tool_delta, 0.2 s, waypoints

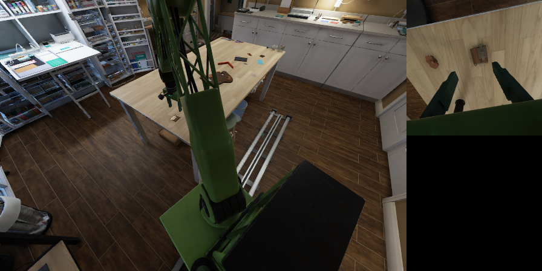R -188 605 726, 0 100 0, -85 0 52, 75. Base. Camera 710, 0 78 63, 100 0 0

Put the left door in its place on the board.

R500500500500500500500 B498511486
